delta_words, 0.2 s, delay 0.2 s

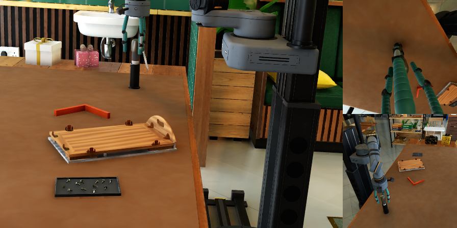R -123 368 2183, 0 100 0, 100 0 -7, 70. Base. Camera 528, 2 28 96, 100 -6 0

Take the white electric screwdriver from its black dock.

R right 0 tipaway 0 close 51
